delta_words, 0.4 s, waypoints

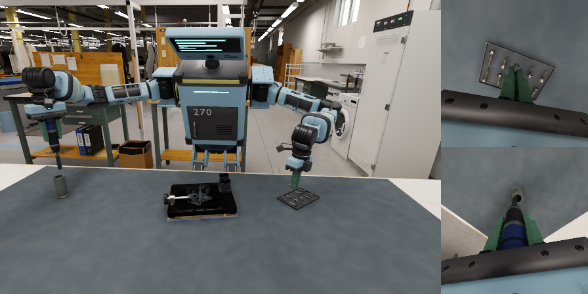R -610 265 842, 0 100 0, -56 0 -83, 31. L 297 459 850, -8 100 0, 73 6 68, 4. Base. Camera 1271, 0 33 94, 100 -1 0

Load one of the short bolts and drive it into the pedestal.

R right 80 up 30 away 10 tipaway 0 close 31 L left 70 up 30 away 20 tipaway 4 ccw 15 tipleft 24 close 4 B500500500
